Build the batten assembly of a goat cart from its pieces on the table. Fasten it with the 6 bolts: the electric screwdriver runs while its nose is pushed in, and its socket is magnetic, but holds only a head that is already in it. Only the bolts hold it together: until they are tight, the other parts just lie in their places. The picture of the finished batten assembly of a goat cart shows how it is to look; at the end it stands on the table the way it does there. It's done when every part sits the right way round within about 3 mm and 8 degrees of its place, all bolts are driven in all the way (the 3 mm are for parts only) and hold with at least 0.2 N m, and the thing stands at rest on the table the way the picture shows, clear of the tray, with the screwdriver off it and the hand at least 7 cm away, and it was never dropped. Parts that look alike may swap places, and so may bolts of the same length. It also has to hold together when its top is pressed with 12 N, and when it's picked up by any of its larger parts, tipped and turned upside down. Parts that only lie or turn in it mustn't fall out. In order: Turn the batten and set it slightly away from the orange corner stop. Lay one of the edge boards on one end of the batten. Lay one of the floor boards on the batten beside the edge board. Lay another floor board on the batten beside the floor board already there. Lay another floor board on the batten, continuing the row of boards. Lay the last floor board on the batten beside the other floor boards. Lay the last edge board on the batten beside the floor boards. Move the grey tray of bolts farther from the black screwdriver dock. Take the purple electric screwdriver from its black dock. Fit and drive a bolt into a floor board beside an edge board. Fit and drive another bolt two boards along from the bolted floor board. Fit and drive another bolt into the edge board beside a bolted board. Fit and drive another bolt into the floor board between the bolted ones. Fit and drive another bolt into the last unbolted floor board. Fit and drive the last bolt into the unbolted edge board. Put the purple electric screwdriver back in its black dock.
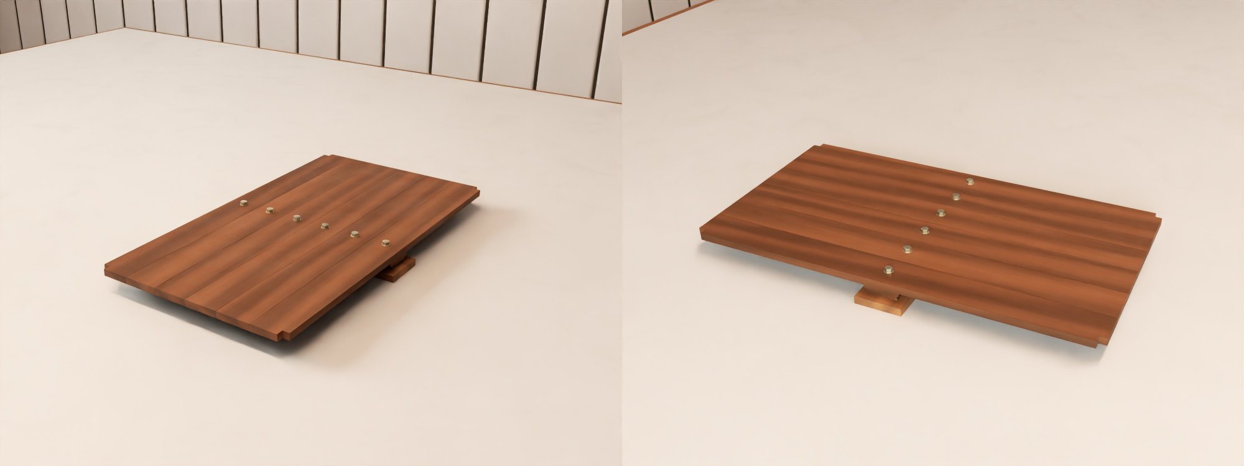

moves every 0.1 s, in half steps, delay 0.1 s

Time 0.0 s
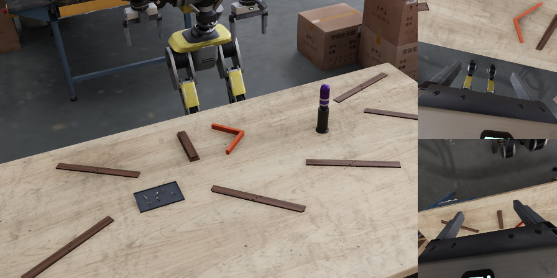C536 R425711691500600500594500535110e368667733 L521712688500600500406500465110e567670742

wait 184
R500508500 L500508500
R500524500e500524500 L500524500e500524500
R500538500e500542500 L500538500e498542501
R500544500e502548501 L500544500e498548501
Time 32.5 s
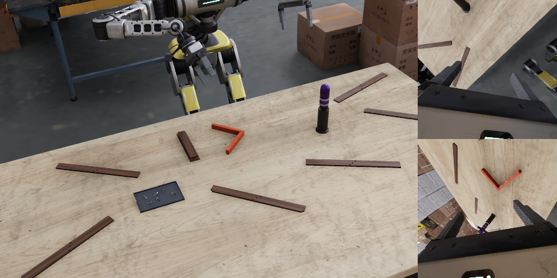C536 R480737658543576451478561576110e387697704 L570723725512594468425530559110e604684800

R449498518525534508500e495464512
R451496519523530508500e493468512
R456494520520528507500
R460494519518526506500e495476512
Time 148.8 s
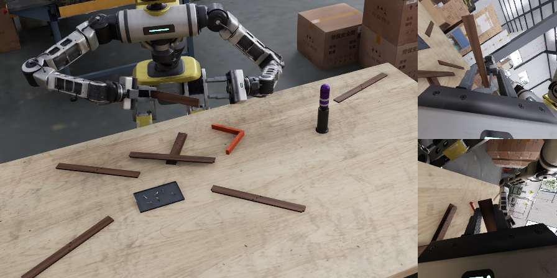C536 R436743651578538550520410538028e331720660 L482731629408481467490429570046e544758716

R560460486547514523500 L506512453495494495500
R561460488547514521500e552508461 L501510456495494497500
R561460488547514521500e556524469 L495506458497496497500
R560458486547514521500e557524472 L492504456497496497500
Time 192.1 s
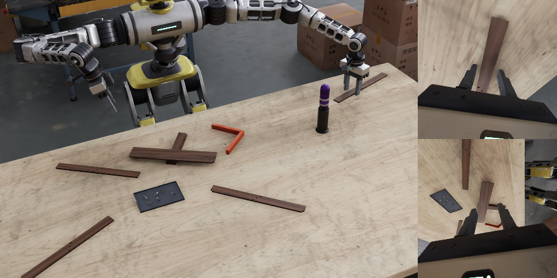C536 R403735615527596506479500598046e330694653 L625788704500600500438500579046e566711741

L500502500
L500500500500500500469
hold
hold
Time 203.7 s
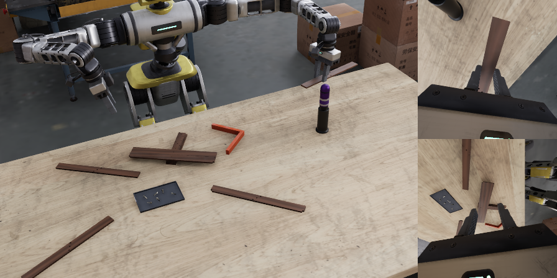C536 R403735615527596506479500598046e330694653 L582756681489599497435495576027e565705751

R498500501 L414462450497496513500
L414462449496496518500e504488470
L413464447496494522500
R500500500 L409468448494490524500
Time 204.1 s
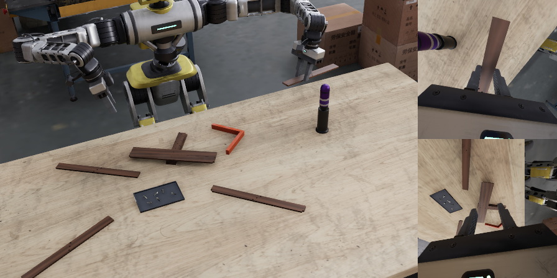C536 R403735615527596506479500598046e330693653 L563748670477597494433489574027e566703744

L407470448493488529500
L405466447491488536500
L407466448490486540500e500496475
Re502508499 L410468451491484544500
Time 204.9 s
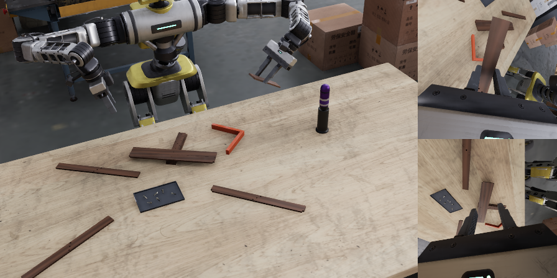C536 R403735615527596506479500598046e330694653 L524735649429565473435455562027e566706736

R502498499 L442478462489480551500
L447484463489480551500
R510500506508500498500 L451482463488482549500
R523504517517504493500 L451482465488482549500
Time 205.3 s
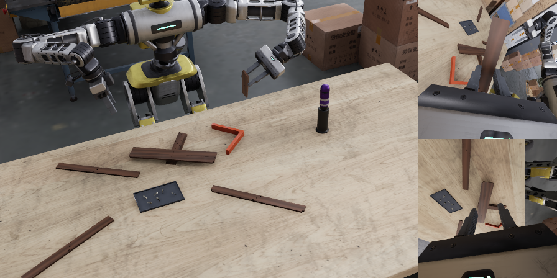C536 R404734616528596508479498598046e330694652 L511730641415532458448437558027e566711735

R540506525527508491500 L457484470490482546500e496548499
R551504530534512489500e523496477 L463488477490484540500
R556502533540512487500 L469490477491486536500
R567502540547514483500 L466486474491486537500
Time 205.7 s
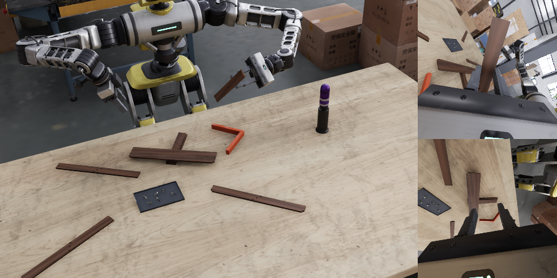C536 R414735622537588528485475596046e335694647 L503727635416501446463427557027e564724735

R581504547557518481500 L459484470491484544500
R589500547563520479500 L458482468490482548500
R591500546563520479500e537522467 L461484471488482549500e420628486
R584504544555516481500 L469486477490484540500e416608489
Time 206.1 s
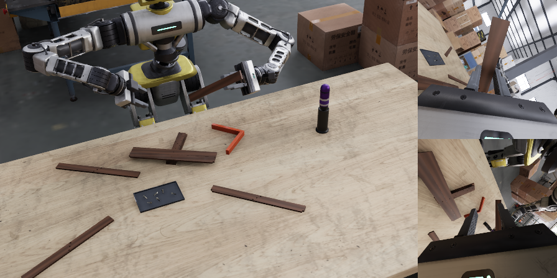C536 R433736632555561557491437577046e343698640 L494723628428469438482421559027e551750732

R575510542543514484500e527540478 L479490483495488528500e431576491
R563516541526510489500e521550484 L489494490498494515500
R550522540513504494500e516546490 L495498497500498506500e483516498
R538520535e514538492
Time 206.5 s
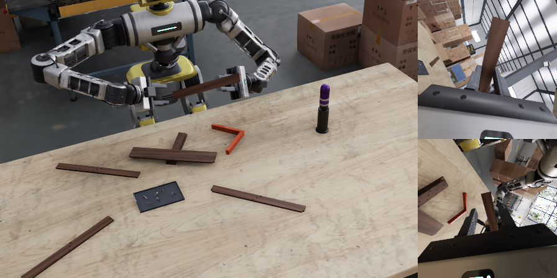C536 R448739641563542565490421561046e348707636 L491722626437458434490421560027e541761730

R526518528
R515514517 L500502500
R506504507
hold
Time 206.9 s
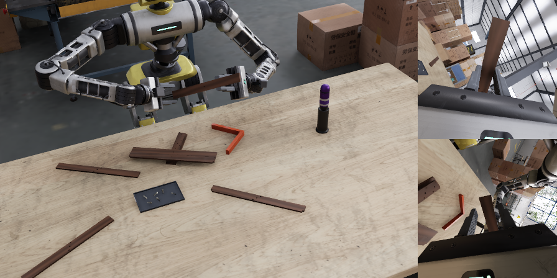C536 R451742645563542565490421561046e350710635 L491722626437458434490421560027e541760731

hold
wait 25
R505504503
R508508508502500499500
R511508511
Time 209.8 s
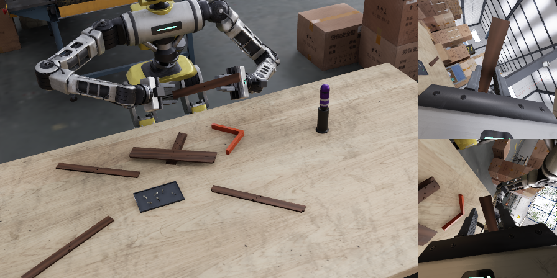C536 R452742646563542565490421561046e350710635 L491722626437458434490421560027e541760731

R509506510501500498500
R506504507e504516499
R505504505 Le498498501
R505502505e504512501
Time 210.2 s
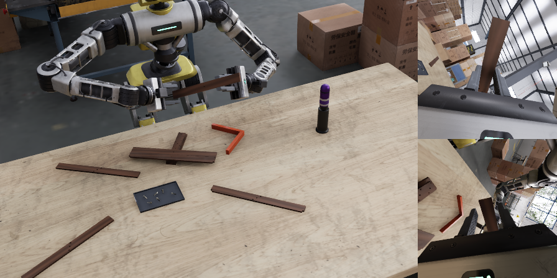C536 R454744647564541565489421560046e351712634 L491722626437458434490421560027e541761731

R505502505
hold
hold
R500500500500500500469
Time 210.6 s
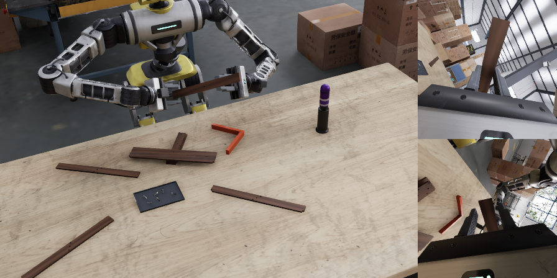C536 R455744648564541565489421560046e352714634 L491722626437458434490421560027e541760731

hold
hold
hold
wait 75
L500500500500500500519
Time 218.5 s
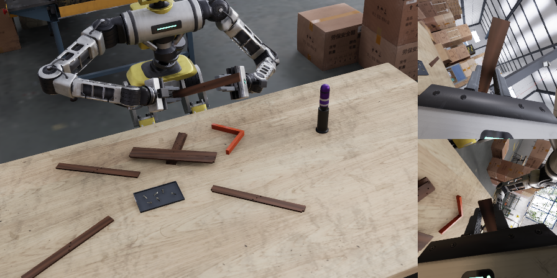C536 R455744648564541565489421560028e352714634 L491722626437458434490421560027e541760731

hold
hold
hold
R500502494499500502500 L503502505e495510505
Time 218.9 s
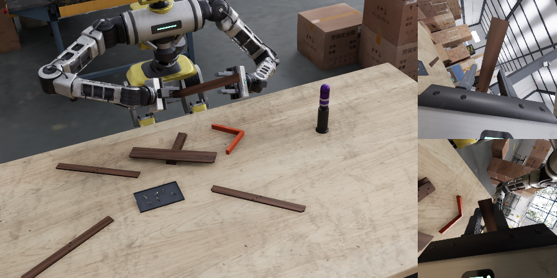C536 R455744648564541565489421560028e352714634 L491722626437458434490421560046e541760731

R501508479492498508500 L515508517
R501518458484498517500 L522518529501502496500e494510533
R503528433475498523500 L522528537503504487500e499502542
R501536417468498529500 L502538532505506472500e515488531
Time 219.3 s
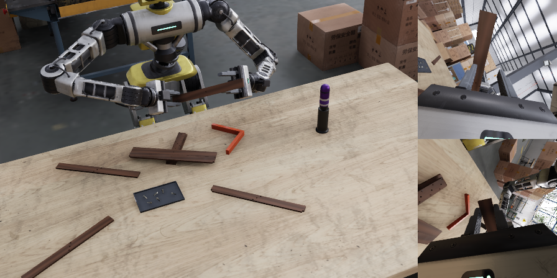C536 R455748639557555561497427569028e357711631 L495726632435462435487421560046e540762738

R496540414466498534500 L468540513510512454500e541462499
R484542426462498535500 L446536498514514443500
R467542447462496535500e523458492 L440536493515514438500
R449538472462496535500 L441536497515514438500e561406442
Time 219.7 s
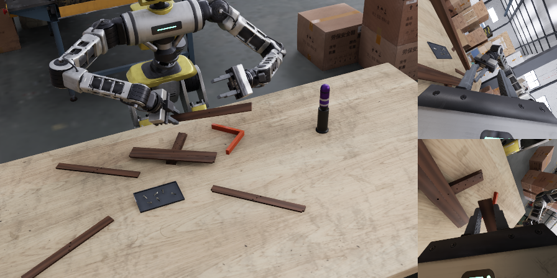C536 R451757623538582543512450586028e365703628 L485734633420497440461427556046e551748733

R433538497462498535500e480464510 L444536498515514438500
R420536517466498534500 L448538497516514438500
R414526535469496531500 L449532497516514436500
R415530546470496529500 L451536496516514438500
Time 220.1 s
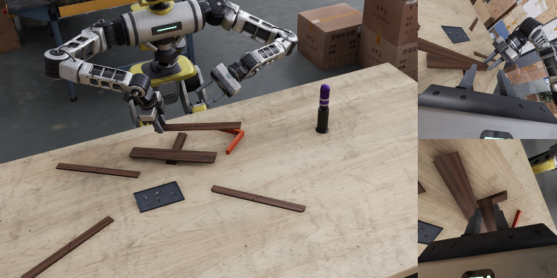C536 R434765626514597519519479596028e358696631 L473742632423541451436446555046e558732716

R419530545472498528500 L451536496515514438500
R433536535479498522500 L451534496515514438500
R453546519485498514500e492504502 L453530494515514438500
R474550503492500508500 L455528495515514438500
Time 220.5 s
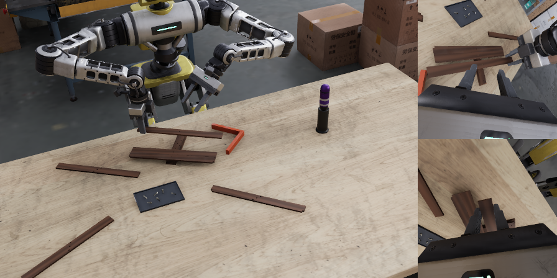C536 R420773634497600502520499598028e353696634 L462750631447577465423473558046e548723692

R487544491 L460526496513512441500
R494534485 L467524499511510449500
R498518484 L477514498509508464500
R499508488 L487508499505506480500
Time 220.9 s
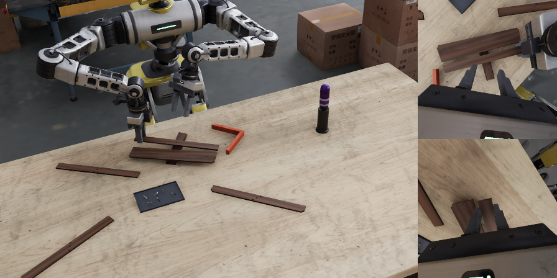C536 R418781631496600501520500598028e354699633 L454754631477594475422498563046e531713675

R500502492 L494504502502502493500
R498502492
R498502494 L500500500500500500500
R499500496
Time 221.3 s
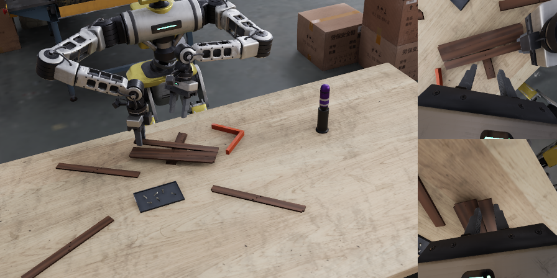C536 R418781629496600501520500598028e353699633 L454755631481595476423500564046e529712674

hold
hold
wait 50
R499504498
R497506497
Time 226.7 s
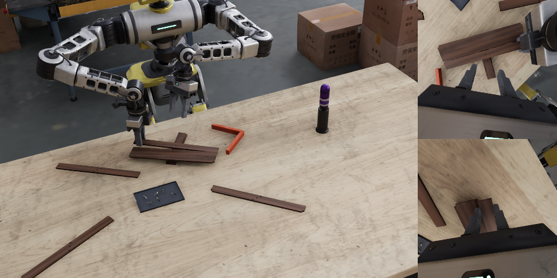C536 R417781629496600501520500598028e353699633 L454755631480595476423500564046e529712674

R497506497
R499504498
R502502499
R502502499
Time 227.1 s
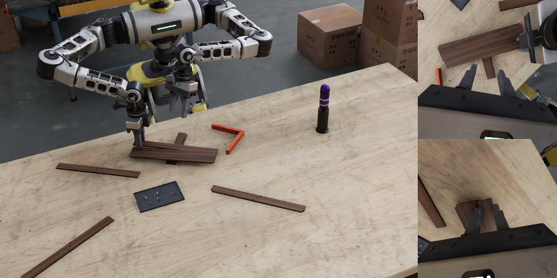C536 R417782628496600501520500598028e353699633 L454755631480595476423500564046e529712674

R502502501
R501502502
R499502502
hold
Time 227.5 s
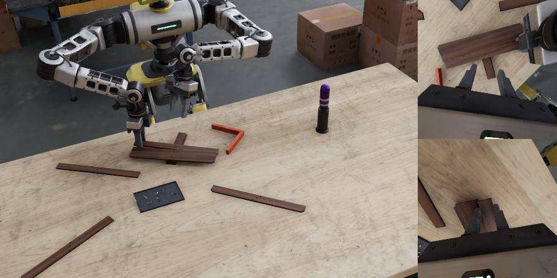C536 R417783629496600501520500598028e353700633 L454755631480595476423500564046e529712674

R498500501
R498500499
hold
R499500498
R501502498
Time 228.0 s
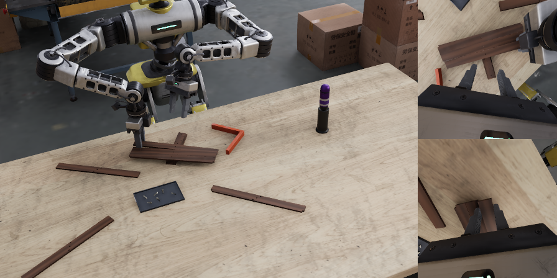C536 R417783629496600501520500598028e353700633 L454755631480595476423500564046e529712674

R502502499
hold
R499500502
hold
hold
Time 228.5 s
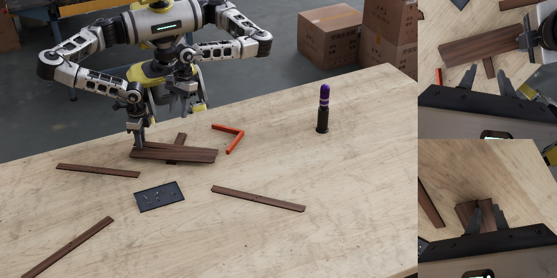C536 R417783629496600501520500598028e353700633 L454755631480595476423500564046e529712674

R500500500
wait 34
R500500500501498502515
R500500500501498502510
R500500500500500500500
hold
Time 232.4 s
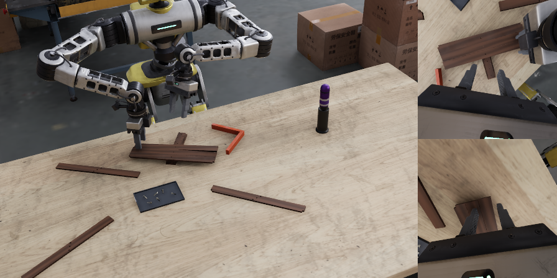C536 R417783629495600501520500598038e354700633 L454755631480595476423500564046e529712674

hold
hold
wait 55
R499488498
R499472498500500500504
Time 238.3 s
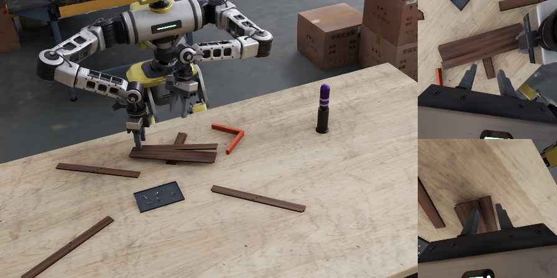C536 R417782628495600501520500598038e353699633 L454755631480595476423500564046e529712674

R493456489
R485446475
R471462454499502498500
R457486433499504496500e466494521
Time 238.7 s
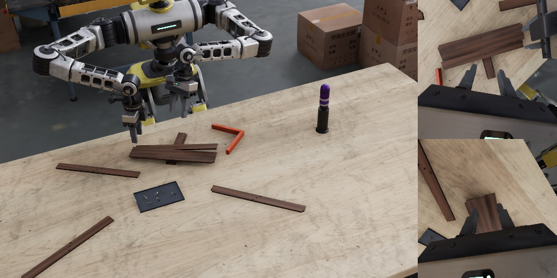C536 R414772623496600501520500598042e348696636 L454755631480595476423500564046e529712674

R448500421
R445506419499502498504
R448510423499504496500
R451512426499504496500
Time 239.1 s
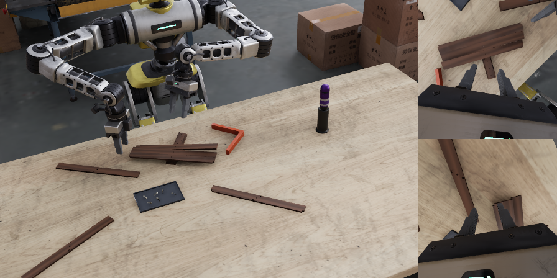C536 R402773605499600501523500597046e343697640 L454755631480595476423500564046e530712674

R462528444
R479548466
R491550484
R497538495
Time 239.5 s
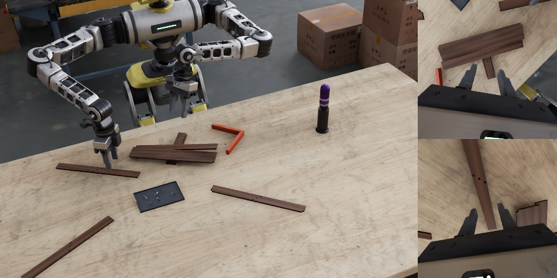C536 R396782597500600501524499597046e344701639 L454755631480595476423500564046e530712674

R500522500
R500508500
hold
hold
hold
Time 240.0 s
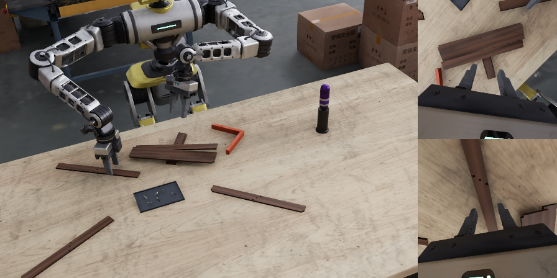C536 R396785597500600500524500597046e344702638 L454755631480595476423500564046e529712674

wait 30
R500504500
R502512499
R502516499
R500514500
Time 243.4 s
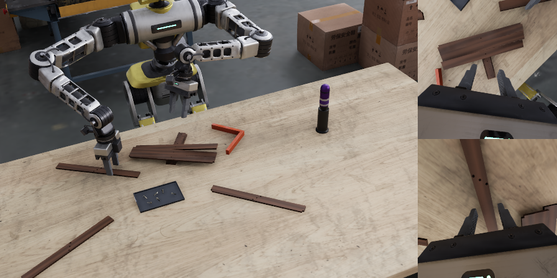C536 R396786597500600500524500597046e345703638 L454755631480595476423500564046e529712674

R500510500
R500508500
R500506500
hold
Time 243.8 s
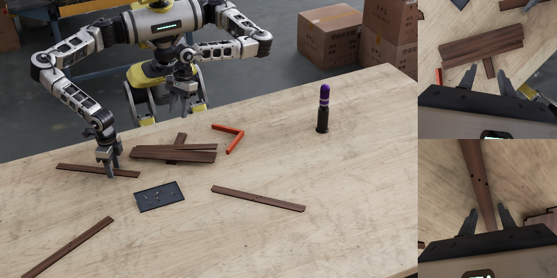C536 R396788597500600500524500597046e345704638 L454755631480595476423500564046e529712674

hold
R500500500499500498469
hold
R500500500500500500500
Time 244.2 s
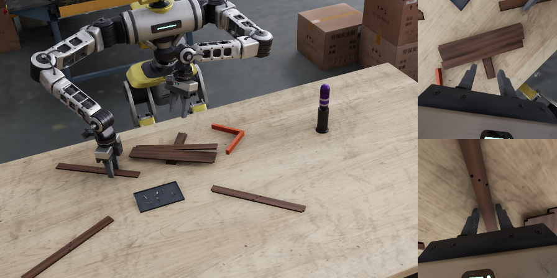C536 R396789597501600500524500597028e345704638 L454755631480595476423500564046e529712674

hold
R500498500
R498486501
R500468500
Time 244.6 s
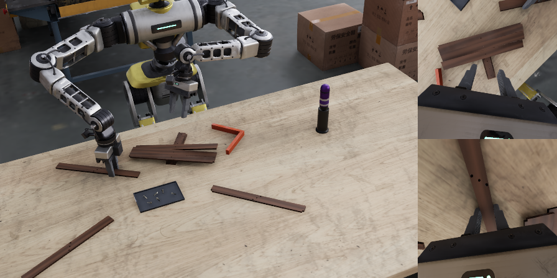C536 R396787597500600500524500597028e345703638 L454755631480595476423500564046e529712674

R500450500
R500442500
R502450499
R502466499
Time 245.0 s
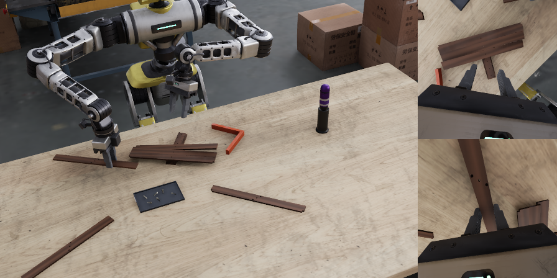C536 R396776596500600500524500597028e342700640 L454755631480595476423500564046e529712674

R500484500
hold
hold
hold
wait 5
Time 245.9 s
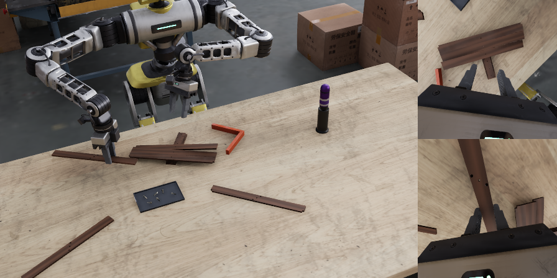C536 R396774596500600500524500597028e342700640 L454755631480595476423500564046e529712674

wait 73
R509496504
R525490508502500499500
R547480512503500497500e523486486
R567472517505500495500 L500498500
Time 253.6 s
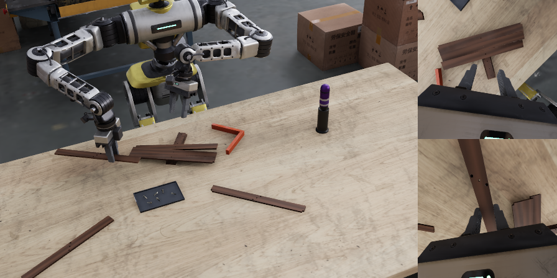C536 R402772598501600501524498597028e345698638 L454755631481595476423500564046e529712674

R580464522507500494500
R585460525507500494500 L500500500
R588462526508500492500
R592464527510500491500e552484476
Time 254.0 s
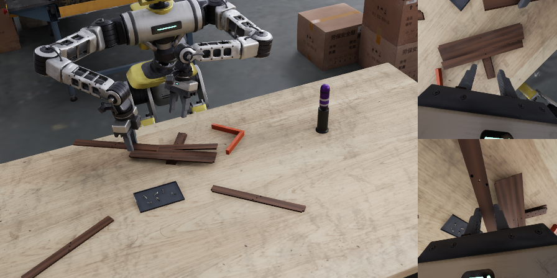C536 R421764603506600506523492597028e354696633 L454755631481595476423500564046e529713674

R595466529517500485500
R597466530523500477500
R593470529528502472500 L506498498500498506500
R588470528532502466500e534518489 L516490498498494515500
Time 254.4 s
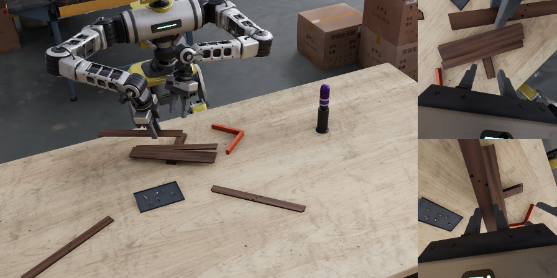C536 R442756610521595522521473594028e365696628 L454755631479595476422499563046e531712675

R580472528536500464500 L531484498495488528500
R569472525538500463500 L544476494493482543500
R560474523538500463500 L556470491491480552500e582536590
R553478521538500463500 L562470492490478556500
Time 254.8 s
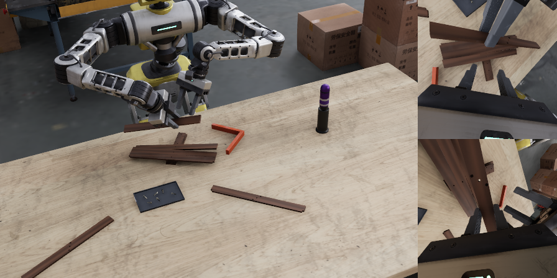C536 R457750615546576547509444582028e371703626 L464750629455583468419478554046e545720688

R551480520538502463500 L566468491489476559500
R546480517538502463500 L568468490489476561500
R546478517538500463500e526568503 L568464490489476561500
R545478515538500465500e534580510 L570462490491476558500
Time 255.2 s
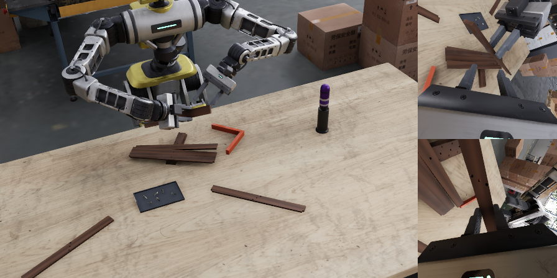C536 R468745619563544564490422562028e376716626 L478742627431554451428445542046e557728712

R545478513536500465500e537582515 L572462489491476558500
R540478512536502465500e541578520 L572464489489476559500
R534484510532502471500e539566523 L566468482489476559500
R524488506521500478500 L552466471490476555500
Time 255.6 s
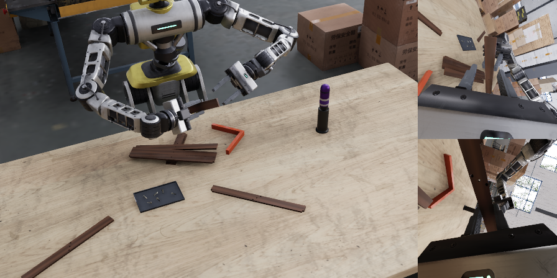C536 R477740621570508571470414541028e384732630 L494734624426517435451421536046e558736728

R513494503513500486500e522530513 L523476463492482541500
R504496501 L489490457496492522500
L471498462
L472498472
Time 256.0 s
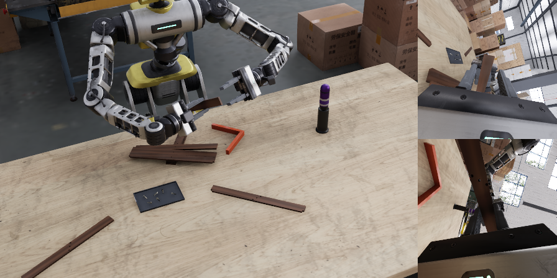C536 R479739622571500571464414536028e387736632 L494731616430500429464413535046e553744723

L483500484
L492500494
hold
hold
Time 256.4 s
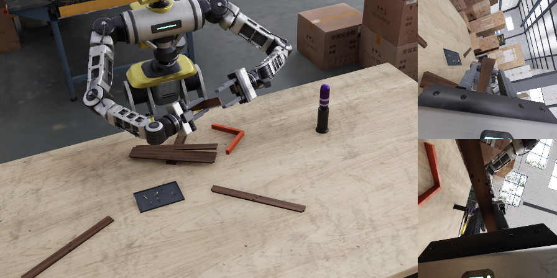C536 R479739622571500571464414536028e387736632 L492731614430500429464413535046e552744721

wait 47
L498500499
L492502494501498498500
L489502490503498497500
L489500490503498497500
